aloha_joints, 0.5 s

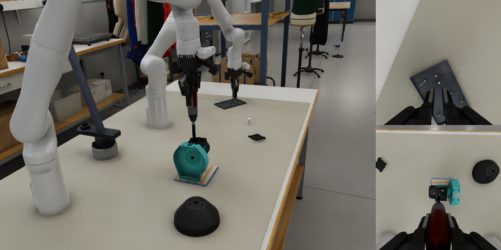R joints 34 26 -19 82 8 74 -52, 390 13 271, 0 0 -100, 2 -100 0, 30. L joints -59 40 -1 101 1 39 29, 310 723 56, 0 0 -100, 47 -88 0, 14. Camera 821 -890 605, -41 82 -39, 90 42 -6
[-1.024, 0.695, -0.025, 1.767, 0.024, 0.681, 0.498, 0.16, 0.586, 0.452, -0.330, 1.423, 0.144, 1.290, -0.903, 0.35]

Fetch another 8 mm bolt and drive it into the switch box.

[-1.024, 0.694, -0.025, 1.767, 0.024, 0.682, 0.498, 0.16, 0.591, 0.454, -0.329, 1.411, 0.147, 1.305, -0.906, 0.00]
